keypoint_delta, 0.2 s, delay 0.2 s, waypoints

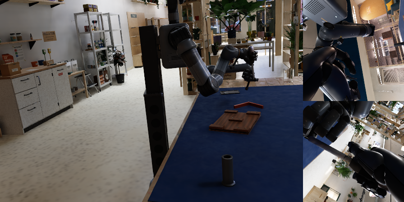R 656 252 1705, 91 23 -35, 35 4 94, 0, tips 67 95 79, 23 31 75, 6 27 65, -12 25 63. L 620 377 1722, 28 6 -96, 82 50 27, 4, tips 17 -32 107, 25 -61 109, 6 -44 73, -13 -40 65. Base. Camera 576, -3 25 97, 99 11 0

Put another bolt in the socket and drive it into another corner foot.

R500494499500500502500500502t500500500i500501494m500504496r500504493 L500499502504504501496500499t500500500i500500500m500500502r500500501 B500500500
